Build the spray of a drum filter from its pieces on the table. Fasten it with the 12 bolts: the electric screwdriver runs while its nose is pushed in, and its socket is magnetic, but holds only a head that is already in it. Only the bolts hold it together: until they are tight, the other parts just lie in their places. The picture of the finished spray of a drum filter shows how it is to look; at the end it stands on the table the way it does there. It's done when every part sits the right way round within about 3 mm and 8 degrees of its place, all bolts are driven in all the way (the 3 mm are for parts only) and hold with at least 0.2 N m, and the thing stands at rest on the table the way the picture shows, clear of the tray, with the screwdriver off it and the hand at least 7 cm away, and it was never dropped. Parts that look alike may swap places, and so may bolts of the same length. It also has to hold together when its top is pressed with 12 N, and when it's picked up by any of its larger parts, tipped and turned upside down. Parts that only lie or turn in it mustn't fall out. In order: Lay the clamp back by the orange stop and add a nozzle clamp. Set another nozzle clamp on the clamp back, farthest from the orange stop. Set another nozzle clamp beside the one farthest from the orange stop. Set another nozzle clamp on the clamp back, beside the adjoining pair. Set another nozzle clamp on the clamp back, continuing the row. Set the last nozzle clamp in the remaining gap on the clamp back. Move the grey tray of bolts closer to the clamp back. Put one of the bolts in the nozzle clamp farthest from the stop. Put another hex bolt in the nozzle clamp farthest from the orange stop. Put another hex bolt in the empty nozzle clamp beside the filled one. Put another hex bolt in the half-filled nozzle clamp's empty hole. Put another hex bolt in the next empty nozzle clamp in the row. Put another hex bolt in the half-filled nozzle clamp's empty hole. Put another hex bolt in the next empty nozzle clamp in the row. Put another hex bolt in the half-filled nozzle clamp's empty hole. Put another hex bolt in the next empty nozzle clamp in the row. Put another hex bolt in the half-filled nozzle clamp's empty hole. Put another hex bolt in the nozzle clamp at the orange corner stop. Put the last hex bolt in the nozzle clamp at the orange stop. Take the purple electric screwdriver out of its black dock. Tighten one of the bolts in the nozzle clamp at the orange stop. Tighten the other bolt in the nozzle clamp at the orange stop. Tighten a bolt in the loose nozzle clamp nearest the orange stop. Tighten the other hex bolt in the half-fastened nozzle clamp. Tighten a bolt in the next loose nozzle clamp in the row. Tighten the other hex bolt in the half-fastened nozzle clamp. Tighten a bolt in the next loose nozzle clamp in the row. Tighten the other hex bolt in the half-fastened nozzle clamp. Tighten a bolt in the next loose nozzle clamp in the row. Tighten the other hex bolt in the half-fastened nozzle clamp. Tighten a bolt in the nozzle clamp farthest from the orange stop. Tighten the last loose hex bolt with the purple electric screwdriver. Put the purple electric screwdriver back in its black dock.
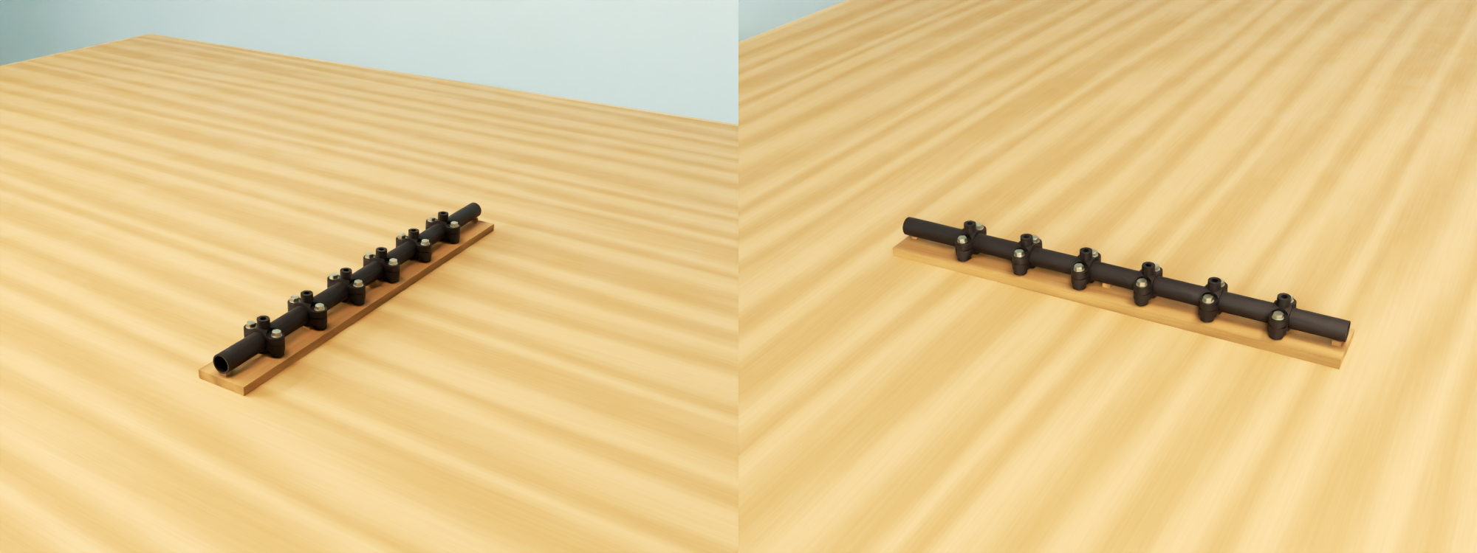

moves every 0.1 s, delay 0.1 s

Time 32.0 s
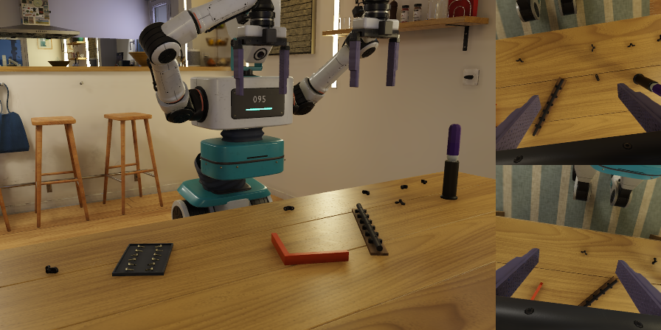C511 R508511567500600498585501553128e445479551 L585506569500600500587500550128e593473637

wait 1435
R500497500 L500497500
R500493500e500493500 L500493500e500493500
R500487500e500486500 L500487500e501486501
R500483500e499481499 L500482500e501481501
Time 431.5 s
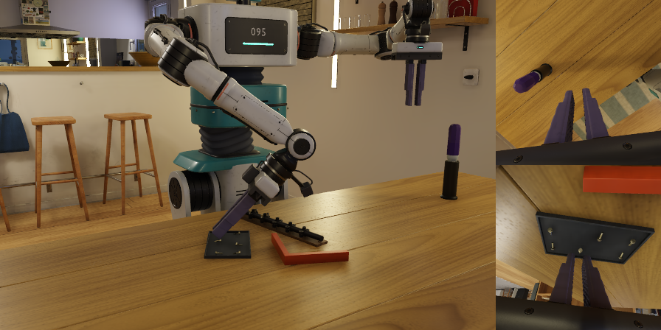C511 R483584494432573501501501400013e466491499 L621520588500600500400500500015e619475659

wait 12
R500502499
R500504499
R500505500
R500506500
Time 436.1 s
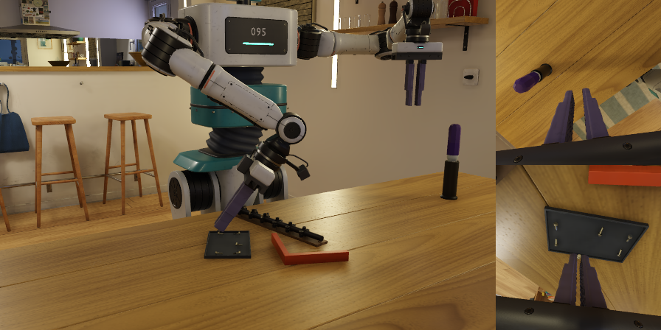C511 R485579496447585503504505400006e454482494 L621520588500600500400500500015e619474659

R514492511505497482500
R515494511505497482500
R516495510505497482500
R516496510504497483500
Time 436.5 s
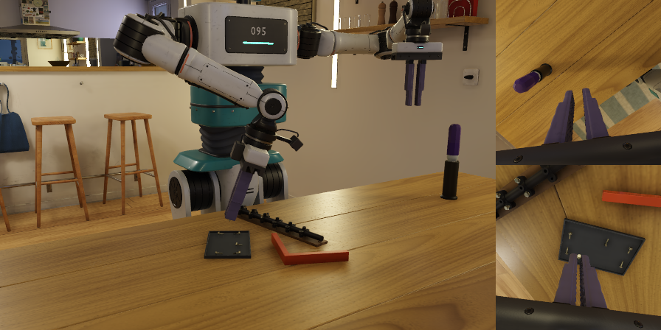C511 R492576500472596507511510401006e440479493 L621520588500600500400500500015e619474659

R516497511504497482500
R516497512504497482500
R516497511503497482500
R516498511503497482500
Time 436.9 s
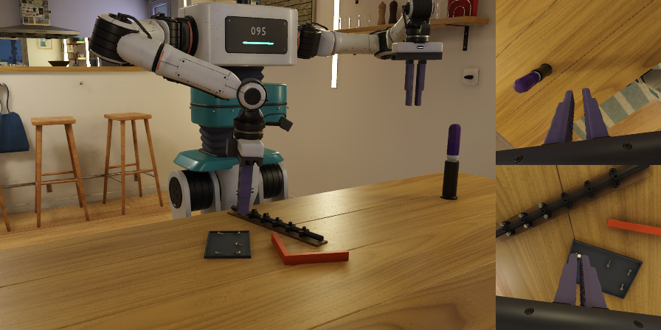C511 R500573506501599512520511403006e427480495 L621520588500600500400500500015e619474659

R517498512503497482500
R517499511503497482500
R517500511502497481500
R517502511502497481500
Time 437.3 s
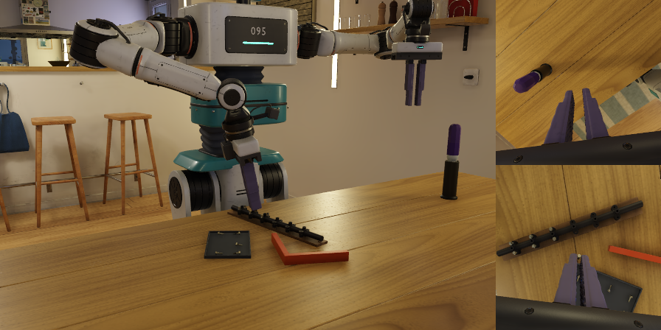C511 R508573511528595516527508404006e417483498 L621520588500600500400500500015e619474659

R517505510502497481500
R515509509502497482500
R511513507501498483500
R506515504500499487500
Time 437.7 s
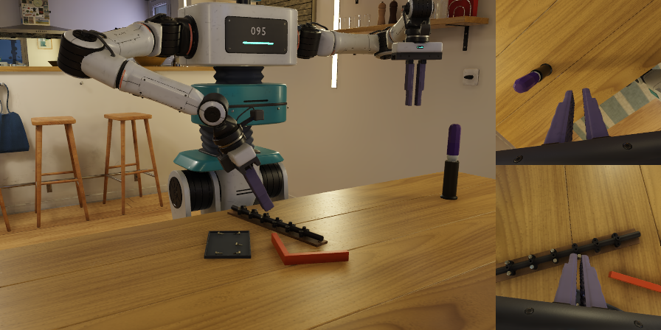C511 R514576515552583520533502406006e410489502 L621520588500600500400500500015e619474659

R502514502500499493500
R501510501500500497500
R501505500
R500503500
